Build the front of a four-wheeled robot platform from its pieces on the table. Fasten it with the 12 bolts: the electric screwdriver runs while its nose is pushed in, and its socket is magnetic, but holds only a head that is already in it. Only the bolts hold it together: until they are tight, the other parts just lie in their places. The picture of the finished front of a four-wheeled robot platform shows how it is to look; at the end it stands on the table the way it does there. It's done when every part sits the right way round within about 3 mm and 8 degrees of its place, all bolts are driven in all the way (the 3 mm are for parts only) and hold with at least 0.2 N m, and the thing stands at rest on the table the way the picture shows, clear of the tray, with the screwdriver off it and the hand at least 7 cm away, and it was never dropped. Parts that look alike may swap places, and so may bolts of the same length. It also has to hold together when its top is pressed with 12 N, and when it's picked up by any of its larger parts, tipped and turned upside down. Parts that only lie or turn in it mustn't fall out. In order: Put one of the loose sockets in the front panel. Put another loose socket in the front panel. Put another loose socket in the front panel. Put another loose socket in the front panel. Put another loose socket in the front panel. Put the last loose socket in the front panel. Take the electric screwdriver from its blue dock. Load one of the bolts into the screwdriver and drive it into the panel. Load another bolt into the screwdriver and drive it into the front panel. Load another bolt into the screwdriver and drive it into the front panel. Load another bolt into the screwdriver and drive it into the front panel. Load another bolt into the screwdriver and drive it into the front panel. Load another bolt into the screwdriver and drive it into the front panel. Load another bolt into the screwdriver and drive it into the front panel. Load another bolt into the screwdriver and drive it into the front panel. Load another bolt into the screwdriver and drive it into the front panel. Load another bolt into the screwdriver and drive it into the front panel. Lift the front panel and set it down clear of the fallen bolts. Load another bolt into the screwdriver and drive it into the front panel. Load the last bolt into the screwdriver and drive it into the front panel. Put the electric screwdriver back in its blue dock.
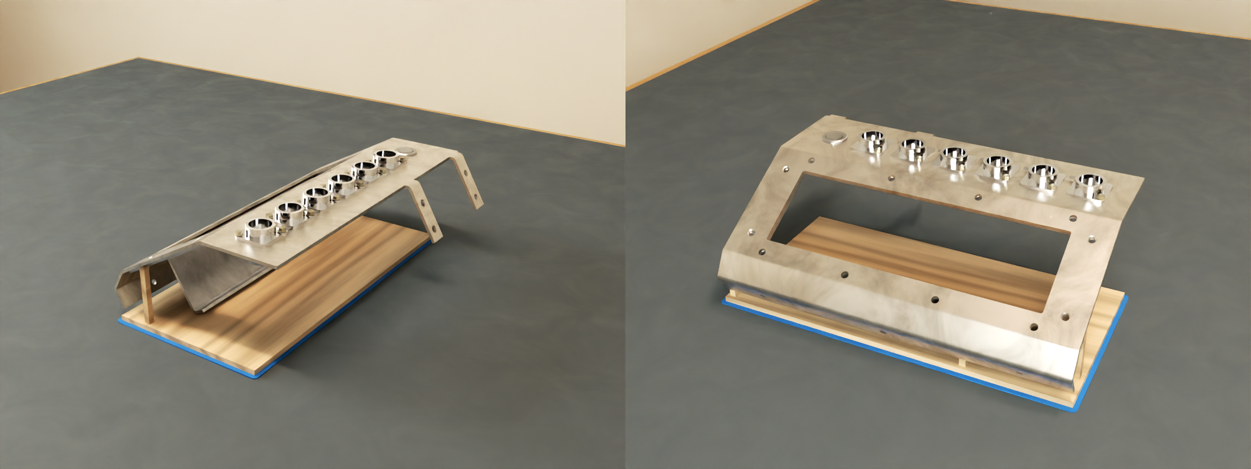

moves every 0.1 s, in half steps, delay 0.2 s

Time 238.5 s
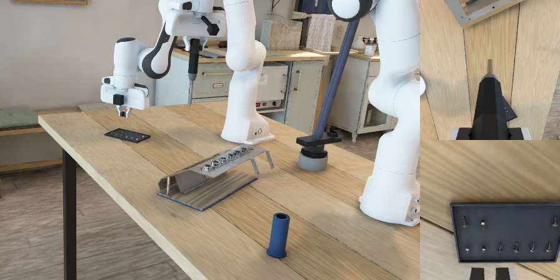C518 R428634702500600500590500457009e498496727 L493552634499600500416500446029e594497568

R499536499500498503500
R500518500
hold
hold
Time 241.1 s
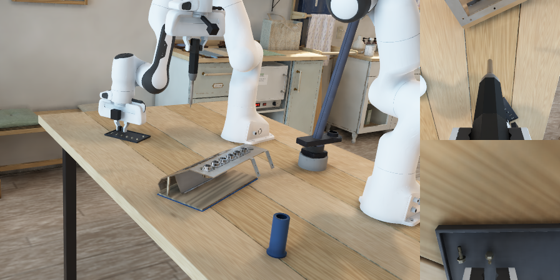C518 R427644702499600500590501456009e489502727 L493552634500600500416500446029e593497568

R497502500
R500504500
hold
R500502500
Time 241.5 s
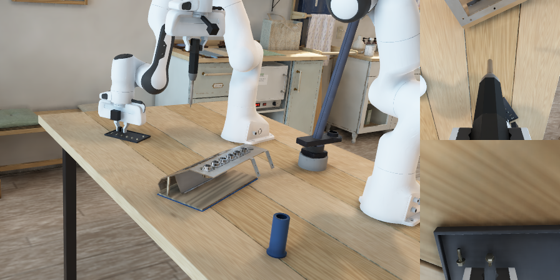C518 R427645702500600499590500456009e488503727 L493552634500600500416500446029e593497568

hold
R500502500
hold
R501502499
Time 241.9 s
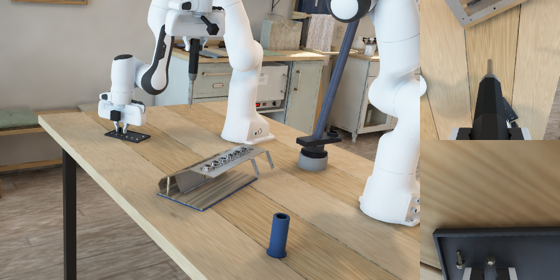C518 R427645702500600499590500455009e488503727 L493552634500600500416500446029e593497568

hold
hold
hold
hold
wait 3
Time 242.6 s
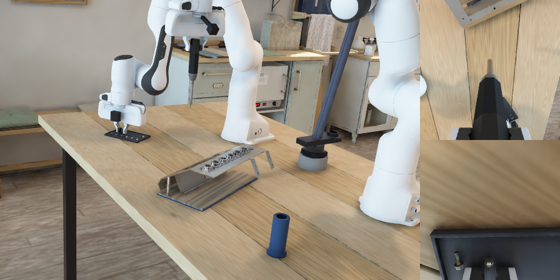C518 R427646702500600499590500455009e488503727 L493552634500600500416500446029e593497568

hold
hold
hold
hold
R500502500
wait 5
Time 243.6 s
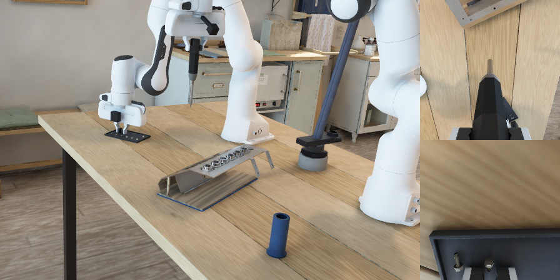C518 R427646702500600499590500455009e488503727 L493552634500600500416500446029e593497568

R499500501500500500491
hold
hold
hold
hold
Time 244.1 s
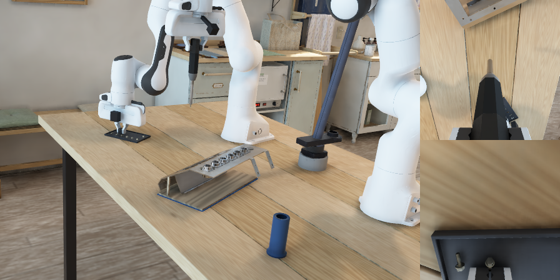C518 R427646702500600499590500455002e488503727 L493552634500600500416500446029e593497568

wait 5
R500498500
R501488501
R503472500
R509450490496510496500
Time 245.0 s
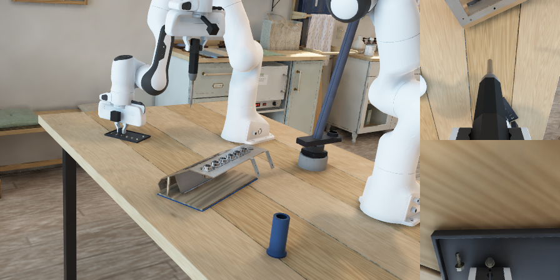C518 R427645702500600499590500456002e488503727 L493552634500600500416500446029e593497568

R523436475490522488500
R543440453483540474500
R565454432479556461500
R573462421480564451500
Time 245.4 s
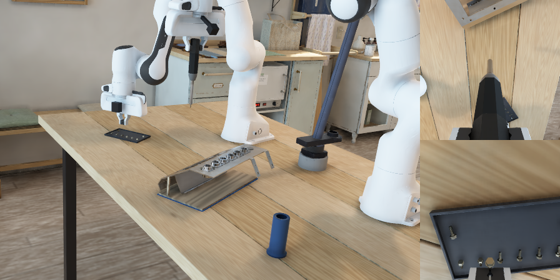C518 R432634697508599492581489442002e498495728 L493552634500600500416500446029e593497568

R572462419481564447500
R572460419485562443500
R572460419489560438500e507496498
R573460421493556434500
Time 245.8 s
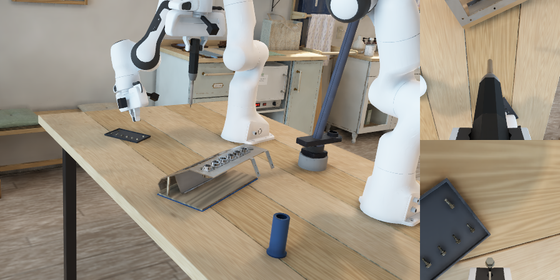C518 R447626680534589469536458417002e503492726 L493552634500600500416500446029e593497568

R573462423496552431500
R575460422500548429500
R573458421504542425500e482510508
R573456421507538422500
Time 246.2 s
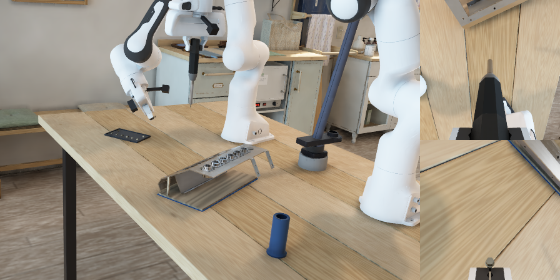C518 R461619666553569452485451414002e504492725 L493552634500600500416500446029e593497568

R573458423508532420500
R573460426508526426500
R571464432509520435500e473518505
R567472439507512454500
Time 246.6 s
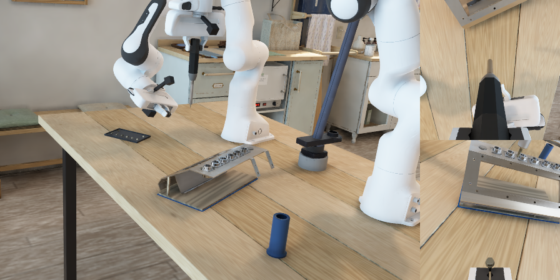C518 R476610650569539438442478422002e500494726 L493552634500600500416500446029e593497568

R559482445503504476500
R548488457
R531494472500500497500
R516498485
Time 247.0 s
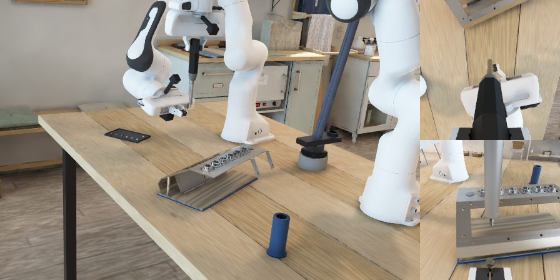C518 R491604636573522435433499425002e498495723 L493552634500600500416500446029e593497568

hold
hold
hold
hold
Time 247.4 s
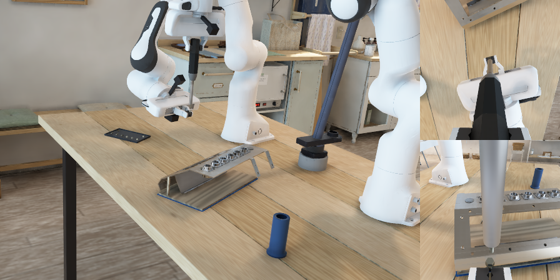C518 R493604634573521435433500426002e498495722 L493552634500600500416500446029e593497568

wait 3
L500500500
L499506501
L500514503
L501520501
L501520501
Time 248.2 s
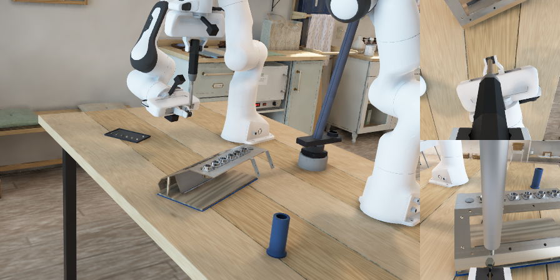C518 R493604635573521435433500426002e498495722 L493553634500600500416500445029e593497567

R500498500 L500516500
L500514500
L500512500
L500510500
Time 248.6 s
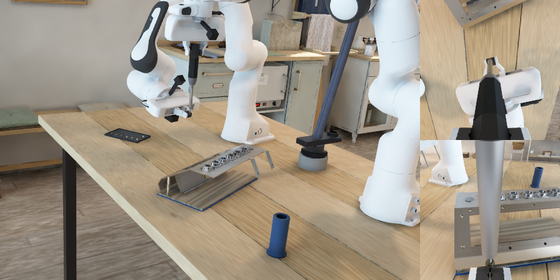C518 R493604635573522435433500426000e498495722 L493556635500600500416500445029e593497567

hold
R500500500500500500500 L500498500
hold
hold
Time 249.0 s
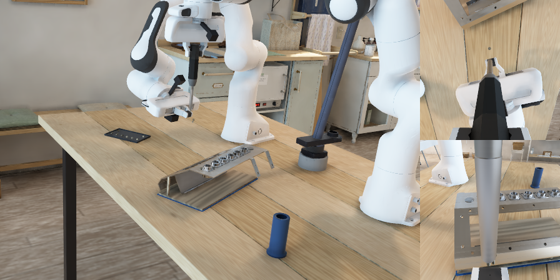C518 R493605635573522435433500426000e498495722 L493556634500600500416500445029e593497567

hold
hold
hold
hold
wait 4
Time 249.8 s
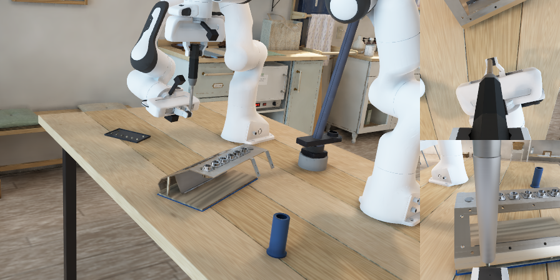C518 R493605635573522435433500426000e498495722 L493556635500600500416500446029e593497567

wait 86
R500500500500500500514
R495500506500500500510 L501492499
R485500516 L503480497
R466500531 L509480476
R449504543 L520492445
R440508551 L529508418
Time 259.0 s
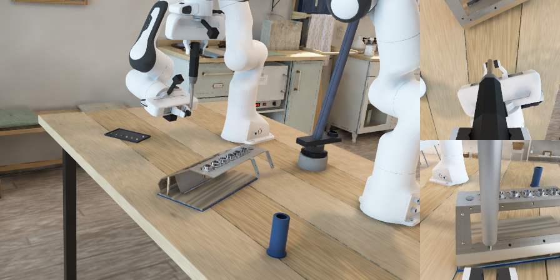C518 R491604637573522435433500426010e498495723 L493554634500600501416500446029e593497567

R440516553 L536514408
R450516546 L537516404
R465512533 L539516405
R479506516 L537518404
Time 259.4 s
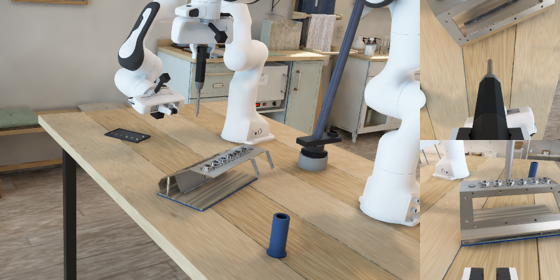C518 R478607648572522434433500426010e495498728 L500555617500600501416500446029e606489566

R492502506 L536516402
R500500500 L534516401
L534514404
L537516404
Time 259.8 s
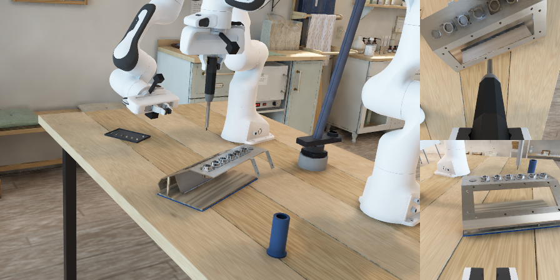C518 R474608651573522435433500426010e492500730 L507560597500600501416501446029e623484576

R500500500 L537518404
L533522411
L529528421
L521530448e505502507
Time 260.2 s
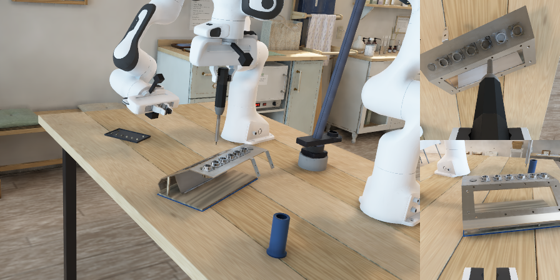C518 R474608651573522435433500426010e492500730 L515564576499600501416500446029e631484583

L508528477
L500520497
hold
hold
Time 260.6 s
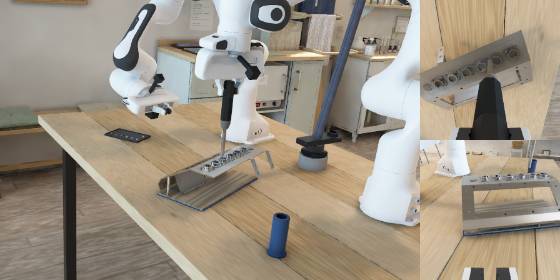C518 R474608651573522435433500426010e492500730 L518570567500600501416500445029e633484584

hold
L500498500
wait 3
L501502501
L500512503
L500516503
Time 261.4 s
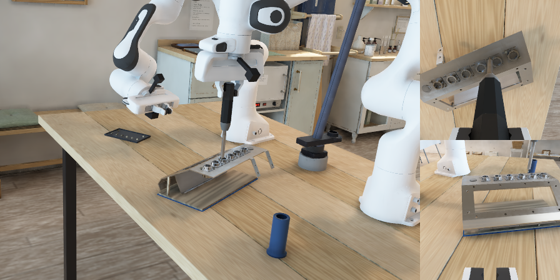C518 R474608651573522435433500426010e492500730 L518571567500600501416500445029e632484583

hold
hold
hold
hold
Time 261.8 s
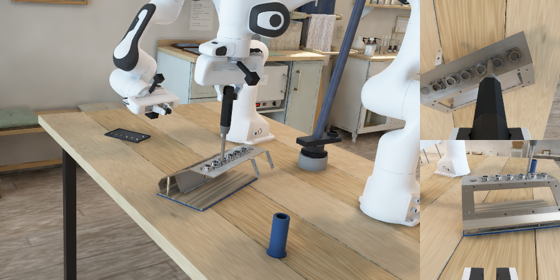C518 R474608651573522435433500426010e492500730 L519573568500600501416500446029e631484583

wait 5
L499500501
L499502501
L500504500
hold
L500502500
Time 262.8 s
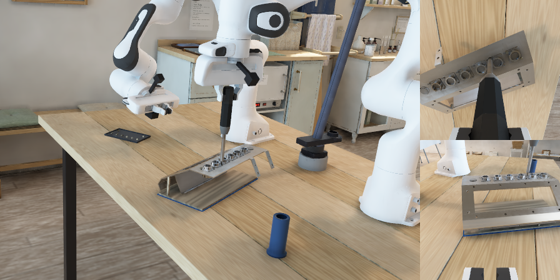C518 R474608651573522435433500426010e492500730 L518574568500600501416500446029e631484583

hold
hold
hold
hold
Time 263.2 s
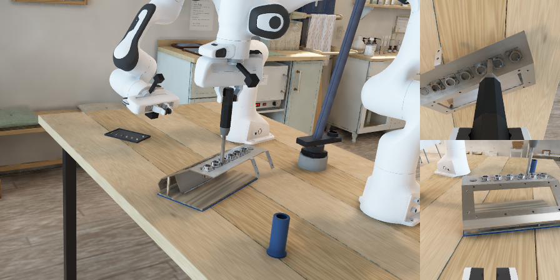C518 R474608651573522435433500426010e492500730 L518574568500600501416500446029e631484582

hold
L499498499
L499502499
L499504499
L500504500
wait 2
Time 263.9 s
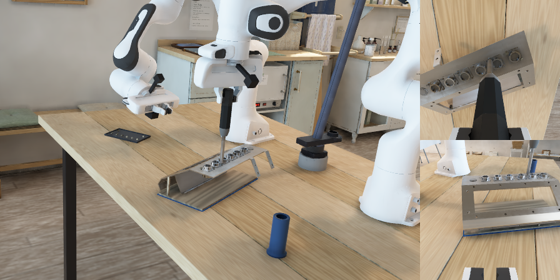C518 R474608651573522435433500426010e492500730 L518575568500600501416500445029e631484582

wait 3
L501506499
L501510499
L501510499
L503508500
L503508500
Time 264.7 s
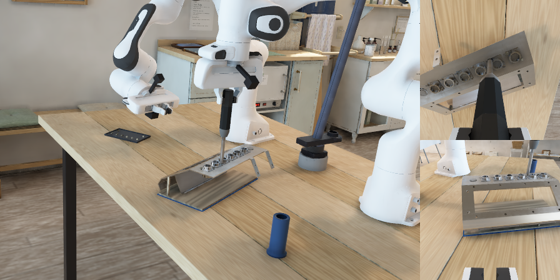C518 R474608651573522435433500426010e492500730 L518576567500600501416500446029e630484582

hold
L500506500
hold
hold
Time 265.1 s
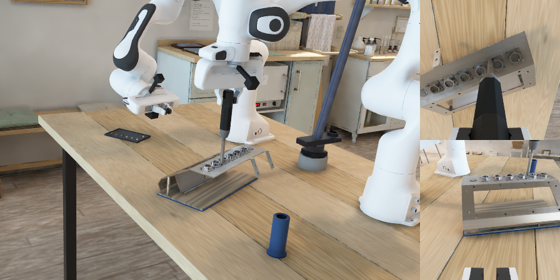C518 R474608651573522435433500426010e492500730 L518576567500600501416500446029e631484582

L501508499e500498489
L501510499
L500512500
L501512501
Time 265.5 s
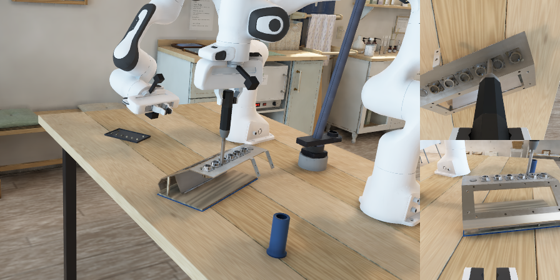C518 R474608651573522435433500426010e492500730 L518576567500600501416500445029e630483581

hold
L501512499
L500514500
hold
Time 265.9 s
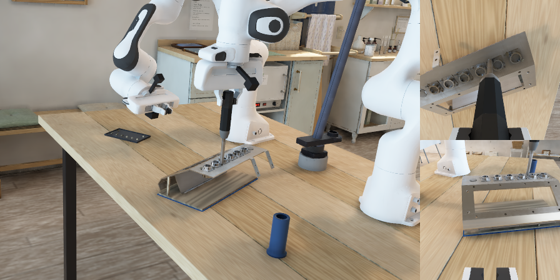C518 R474608651573522435433500426010e492500730 L518576567500600501416500445029e630483580

L501514501499500501500
hold
hold
hold
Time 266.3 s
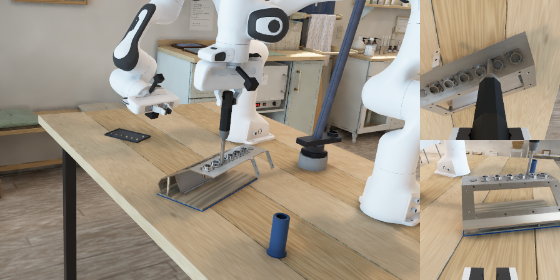C518 R474608651573522435433500426010e492500730 L518577567500600501416501445029e630483580

hold
hold
hold
L501514499
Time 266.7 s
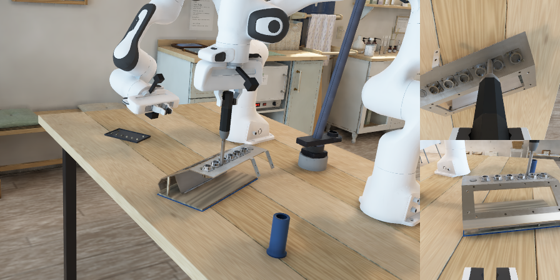C518 R474608651573522435433500426010e492500730 L518577568500600501416500445029e630483580

hold
hold
hold
hold
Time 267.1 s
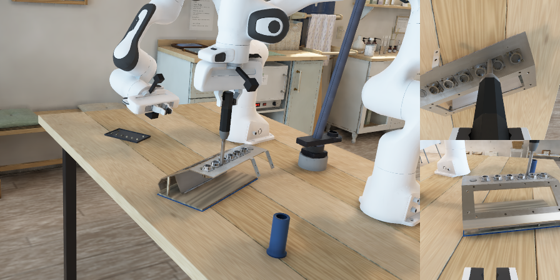C518 R474608651573522435433500426010e492500730 L518577567500600501416501445029e630483580

hold
L501514501
hold
hold
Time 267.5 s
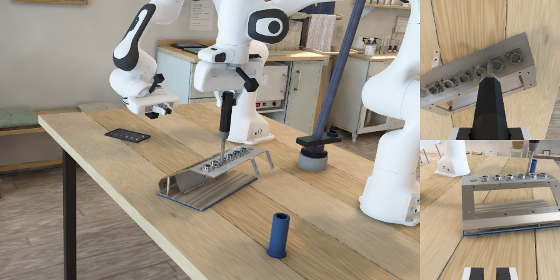C518 R474608651573522435433500426010e492500730 L518577567500600501416501445029e630483580

hold
hold
hold
hold
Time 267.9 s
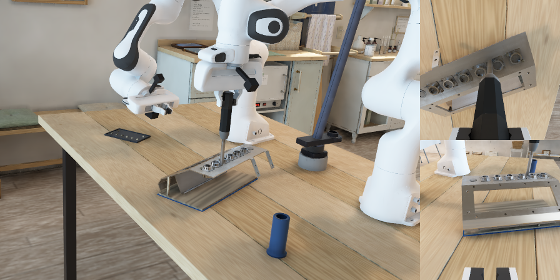C518 R474608651573522435433500426010e492500730 L518577567500600501416500445029e630483580

hold
hold
hold
hold
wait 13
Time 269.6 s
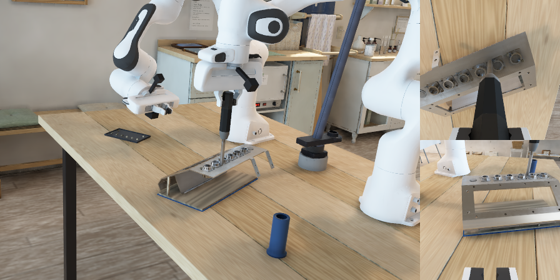C518 R474608651573522435433500426010e492500730 L518577568500600501416500445029e630483580

hold
hold
hold
hold
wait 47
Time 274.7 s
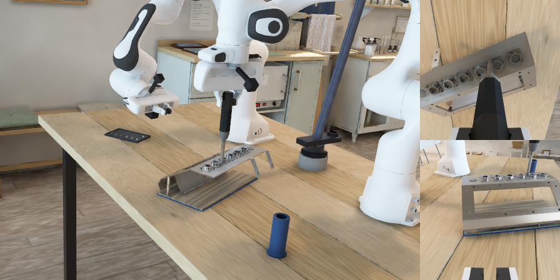C518 R474608651573522435433500426010e492500730 L518577568500600501416500445029e630483580

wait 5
L503510500
L503500500
L501484501
L500464503500496500500
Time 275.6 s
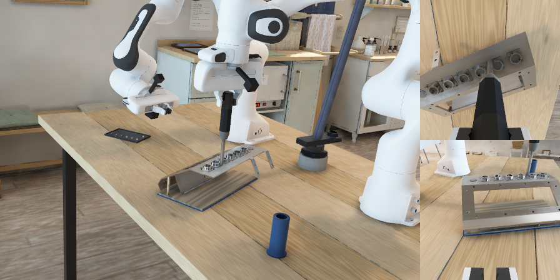C518 R474608651573522435433500426010e492500730 L518577567500600501416500445029e630483580

L497444506501488499500
L495434520504462496500
L493440537508432491500
L492452544509418487500
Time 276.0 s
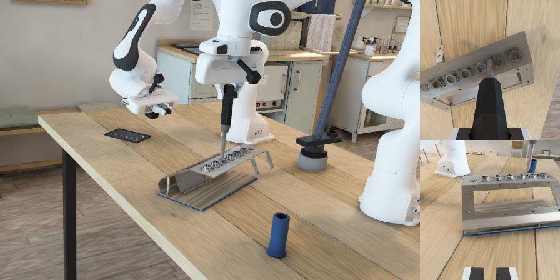C518 R474608651573522435433500426010e492500730 L518570568500600501419500442029e633483582

L492462544509414484500
L491476549508414483500e481502497
L489486550506414481500
L489500550505414480500
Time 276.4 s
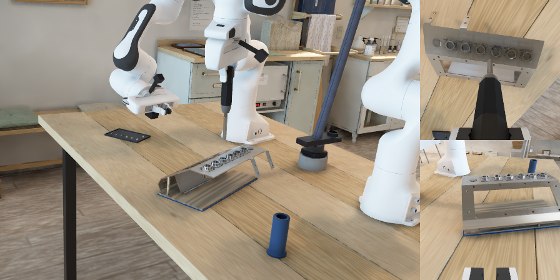C518 R474608651573522435433500426010e492500730 L517559578506599510471511405029e631484583

L489510547503414479500
L491522549503416476500
L491534549502418474500
L491548549500422473500
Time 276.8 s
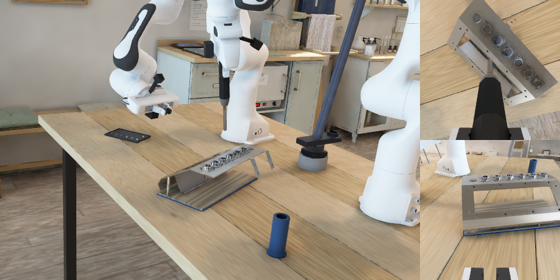C518 R474608651573522435433500426010e492500730 L515560587512598517528513405029e627484580

L490560543500430476500
L494564527501454484500
L496560513501480493500
L497548503
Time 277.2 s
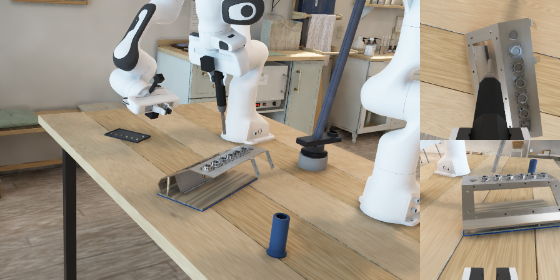C518 R474608651573522435433500426010e492500730 L513569597518595525577502437029e618485568

L500536500
L500518500
hold
hold
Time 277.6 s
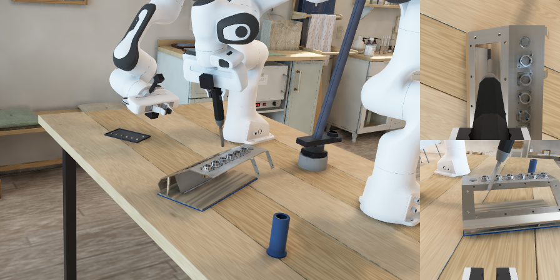C518 R474608651573522435433500426010e492500730 L513580598519594527583500444029e612487562

hold
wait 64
R501500499499500501540
R501502496495498509540
R504504493487494518540e502500504
